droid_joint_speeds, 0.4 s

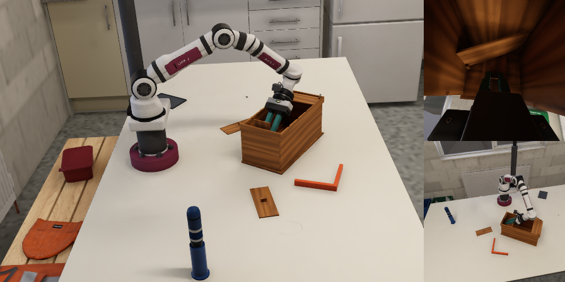R joints -11 58 73 -67 107 -67, 391 -54 100, -42 -63 -66, 84 -55 -1, 17. Camera 363 -1603 975, -8 87 -49, 100 5 -8

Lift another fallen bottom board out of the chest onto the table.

[-0.03, 0.04, -0.10, -0.02, 0.09, -0.05, 0.90]
